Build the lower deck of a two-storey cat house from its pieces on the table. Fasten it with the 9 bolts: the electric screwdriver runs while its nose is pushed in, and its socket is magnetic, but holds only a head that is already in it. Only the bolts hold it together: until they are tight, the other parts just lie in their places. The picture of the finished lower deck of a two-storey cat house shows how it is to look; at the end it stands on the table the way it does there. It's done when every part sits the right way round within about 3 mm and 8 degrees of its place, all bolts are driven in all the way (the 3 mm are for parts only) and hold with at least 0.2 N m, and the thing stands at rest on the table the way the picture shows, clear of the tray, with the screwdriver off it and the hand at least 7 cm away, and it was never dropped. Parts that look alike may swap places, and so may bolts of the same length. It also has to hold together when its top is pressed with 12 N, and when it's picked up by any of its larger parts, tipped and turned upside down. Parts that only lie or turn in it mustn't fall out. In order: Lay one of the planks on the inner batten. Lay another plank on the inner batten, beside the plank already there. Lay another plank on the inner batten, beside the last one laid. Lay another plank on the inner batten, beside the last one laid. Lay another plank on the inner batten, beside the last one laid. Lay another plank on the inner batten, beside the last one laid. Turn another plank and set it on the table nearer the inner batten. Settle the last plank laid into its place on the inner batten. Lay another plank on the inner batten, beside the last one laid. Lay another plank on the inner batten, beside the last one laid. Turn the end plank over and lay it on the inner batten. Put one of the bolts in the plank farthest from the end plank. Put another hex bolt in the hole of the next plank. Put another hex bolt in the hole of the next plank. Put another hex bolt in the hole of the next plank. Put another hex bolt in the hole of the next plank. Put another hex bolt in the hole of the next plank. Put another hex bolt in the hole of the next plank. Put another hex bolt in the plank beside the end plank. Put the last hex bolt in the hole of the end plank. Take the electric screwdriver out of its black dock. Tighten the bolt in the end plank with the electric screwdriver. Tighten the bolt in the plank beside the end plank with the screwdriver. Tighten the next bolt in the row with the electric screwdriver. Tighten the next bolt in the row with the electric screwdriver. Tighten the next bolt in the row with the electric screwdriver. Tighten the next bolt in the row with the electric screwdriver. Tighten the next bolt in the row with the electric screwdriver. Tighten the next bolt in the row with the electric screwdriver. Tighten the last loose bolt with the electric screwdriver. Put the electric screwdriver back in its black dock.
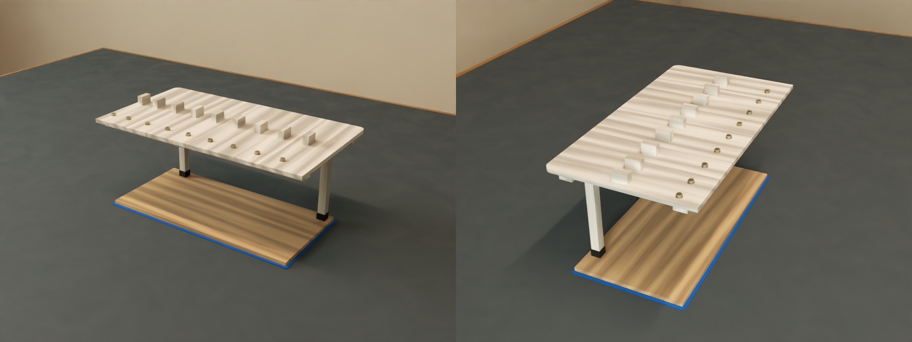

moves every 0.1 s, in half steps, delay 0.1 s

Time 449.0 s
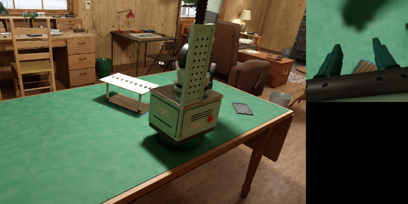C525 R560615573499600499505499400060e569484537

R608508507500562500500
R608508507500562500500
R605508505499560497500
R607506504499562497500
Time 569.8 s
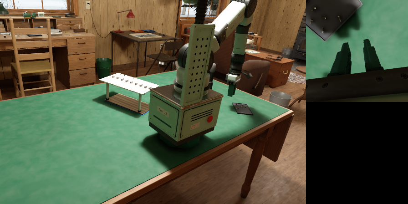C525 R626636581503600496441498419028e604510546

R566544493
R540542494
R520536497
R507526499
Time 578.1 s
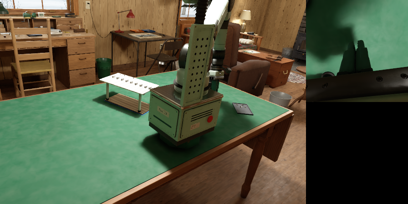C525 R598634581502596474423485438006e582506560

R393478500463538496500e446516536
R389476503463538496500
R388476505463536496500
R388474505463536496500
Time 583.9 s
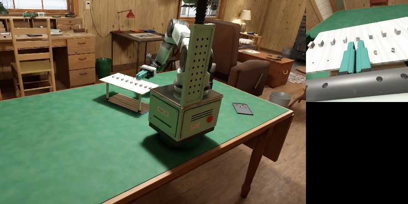C525 R484620585446515417416499554006e534548587

hold
hold
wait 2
Re508502502
hold
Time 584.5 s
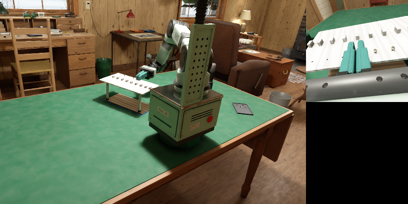C525 R484621585446515417416499554006e534548587

hold
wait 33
R500500500500500500514
R500500500500500500507
hold
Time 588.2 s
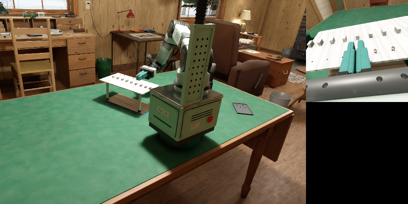C525 R484621585446515417416499554008e535548587

hold
R500500500
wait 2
R504490505
R510478510500500500515
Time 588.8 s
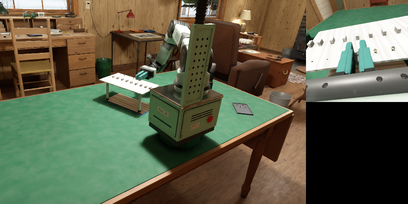C525 R484621585446515417416499554013e535548587

R529470514501500498500
R550464516504502497500
R576470515512506495500
R595484509519510490500
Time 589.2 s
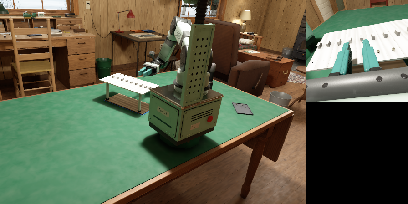C525 R490615587446516418416499555028e539543586

R605498505524512486500
R605510500527514485500
R606518499528514483500
R608522498528514481500
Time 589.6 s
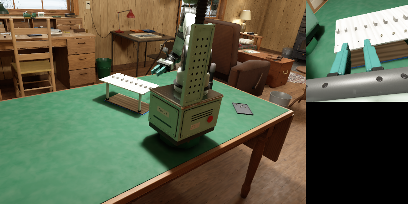C525 R511614589441534427422496562028e551529582

R608522498528514479500
R609522496526514478500
R608522495526512478500
R612520495526512478500
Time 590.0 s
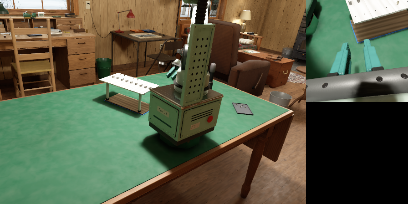C525 R534619588440556443428494569028e560519576

R611518497524514477500
R608518495522514476500
R610518494522512473500
R608514495520512472500
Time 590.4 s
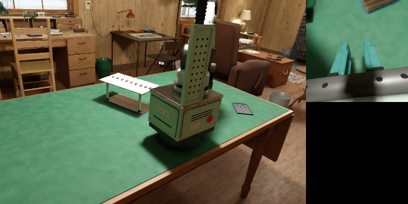C525 R558623587446575461434492575028e568512570

R612512495520512472500
R614514496518512471500
R613514498516512470500
R612514500516512470500
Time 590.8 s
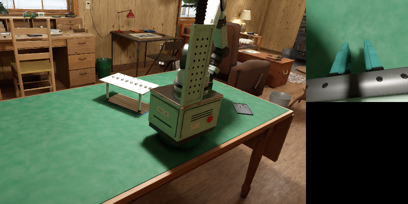C525 R582626586460589477440493580028e574507565

R614516501516512470500
R612520500515512469500
R611524497512512470500
R616528497512512470500
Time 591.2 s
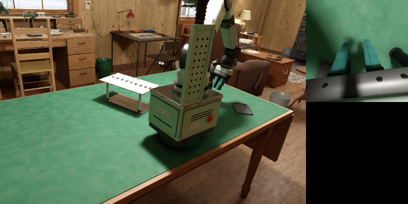C525 R603629587476597490445495584028e580507562

R610532499508508477500
R607538497504506484500
R596544500503502490500
R584550501
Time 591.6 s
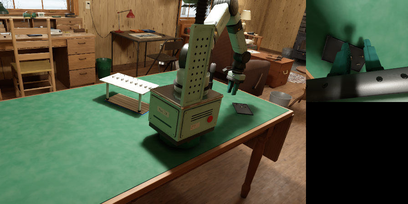C525 R631637586495600498452500588028e589514563

R564550501
R538546501
R517536502
R509526500
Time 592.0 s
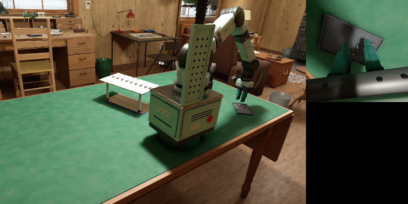C525 R644646586497600498451500587028e598526564

R502512501
hold
hold
hold
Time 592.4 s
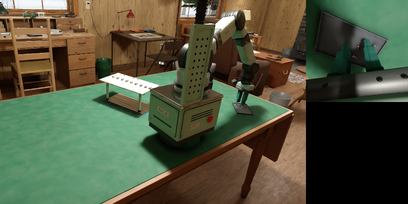C525 R645650586497600499452500587028e600529564

hold
R500500500
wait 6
R500504500500502500485
R502514501500504500500
R502524501500504500500
R502530501500504500500
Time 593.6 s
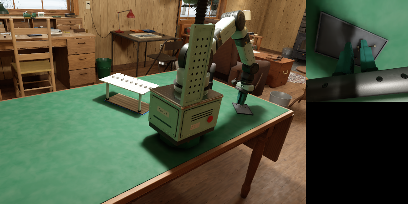C525 R646651586497600499453500588013e600530565

R500528500
R501522498500502500500
R503512499
hold
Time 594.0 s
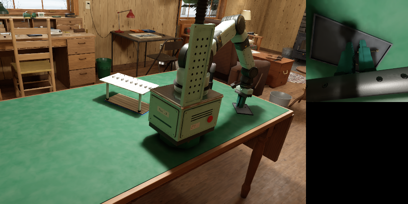C525 R646657586497600499454500589013e602535565

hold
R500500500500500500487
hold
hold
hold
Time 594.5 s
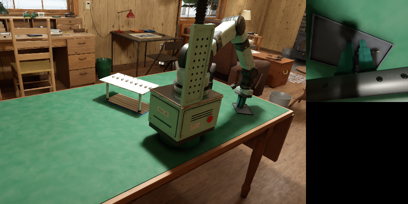C525 R646658586497600499455500589013e602535566

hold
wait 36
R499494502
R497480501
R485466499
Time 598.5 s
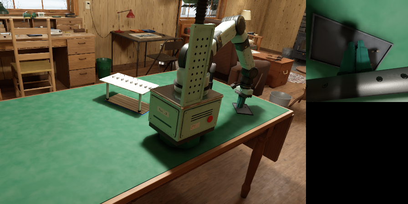C525 R646657586497600499455500589006e602535566

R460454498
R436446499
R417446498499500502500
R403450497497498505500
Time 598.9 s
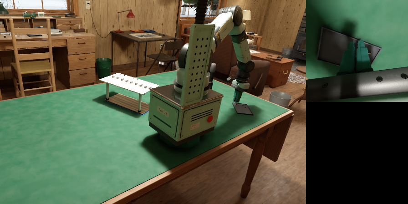C525 R638648586497600499455500589007e596524565

R396454498496496511500
R395458497494494519500
R390464497489490528500
R386466496486486533500
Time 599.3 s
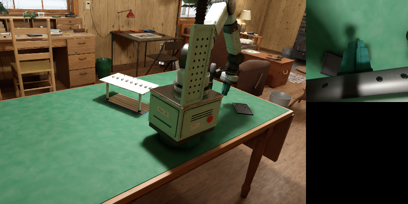C525 R614637585487599495452498588006e584512564

R386470496483486534500
R386472496483486534500
R386474496482486533500
R384474495480488532500
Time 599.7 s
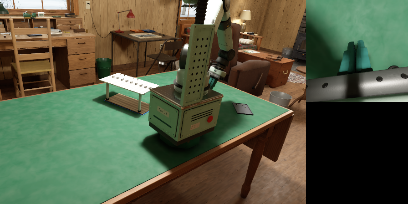C525 R589630584466592482444495583006e577508564

R381474496478486531500
R384476495476486530500
R384476495475486529500
R388474496476486528500
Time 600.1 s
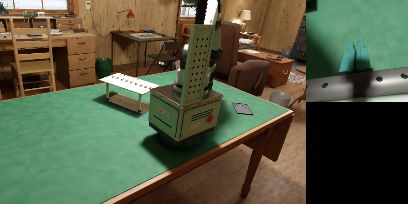C525 R564625583449578463437496577006e571510568

R387468497476486528500
R392466498474486527500
R392464498470486525500
R395466500471486523500
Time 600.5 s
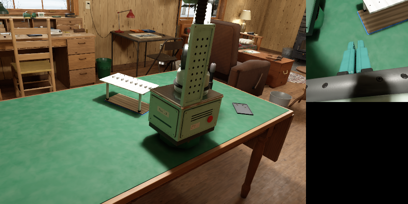C525 R540618582441558444429497571006e563514573

R392468502471484523500
R392472502471484520500
R394476501469484519500
R397482500470486518500
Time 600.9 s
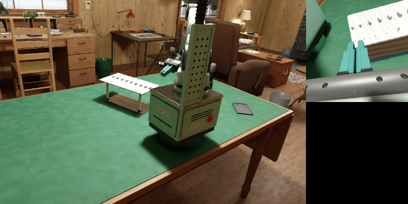C525 R517611582442534426421501562006e554522579

R396496498473488515500
R407514495481492510500
R429530493490496506500
R449536493496498503500
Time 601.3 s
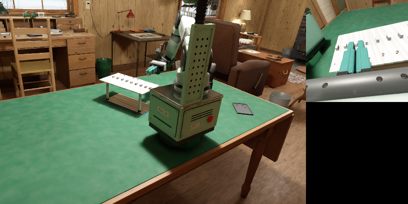C525 R496612582447515417416503554006e543535585

R474532493
R488524493
R496514498
R498508499
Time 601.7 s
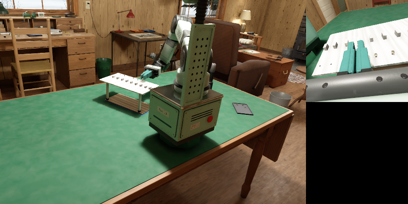C525 R491618580447514416416503554006e539542586

hold
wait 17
R500502500
R500506500
R500506500
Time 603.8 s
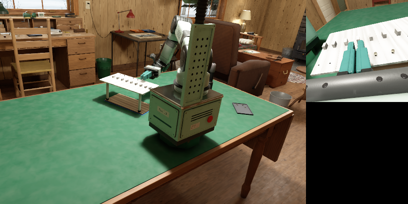C525 R491619580447515417416503554006e539543586

hold
R500502500
hold
hold
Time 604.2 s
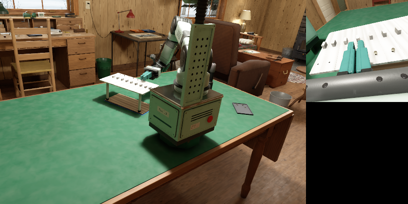C525 R491619580447514417416503554006e539544587

R501502503
R499502502
hold
hold
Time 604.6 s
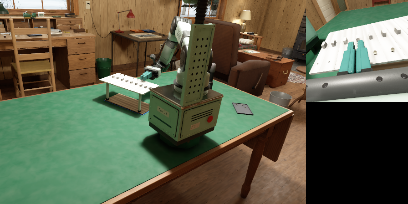C525 R491620580447514417416503554006e539544587

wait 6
R500502500
R501504498
R499504497
R500506500
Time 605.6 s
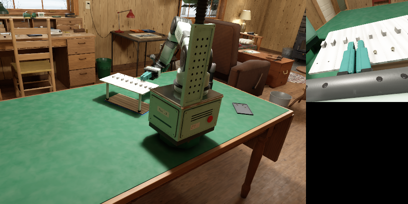C525 R491620580447515417416503554006e539544587

R500506500
R500504500
hold
hold
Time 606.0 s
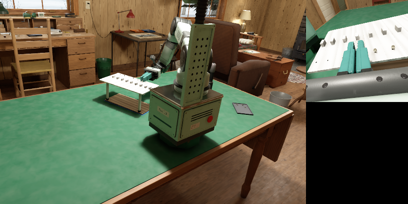C525 R491621580447515417416503554006e539545587

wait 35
R500500500500500500514
R500500500500500500507
hold
hold
R500500500500500500515
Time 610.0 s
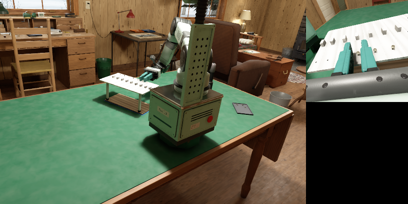C525 R491621580447515417416503554013e539545587

R503492504
R508478511
R528468515501500498500
R550462516504500497500
